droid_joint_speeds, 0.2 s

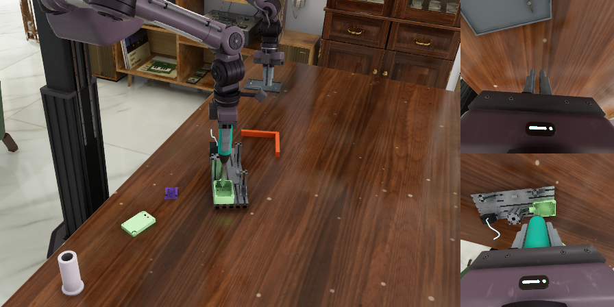R joints 105 30 -126 90 -61 13 -56, 522 -179 186, 0 0 -100, 43 -90 0, 36. L joints 65 72 -95 71 -54 18 -5, 452 480 74, 10 -27 -96, 99 -8 13, 8. Torso joints 799. Base. Camera 901 -1229 873, -27 79 -54, 93 35 4

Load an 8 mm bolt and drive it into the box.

[0.00, 0.00, 0.00, 0.00, 0.00, 0.00, 0.00, 0.76, 0.08, -0.27, -0.07, -0.60, -0.27, -0.24, 0.94, 0.92, 0.001, 0.000, 0.000, 0.00]
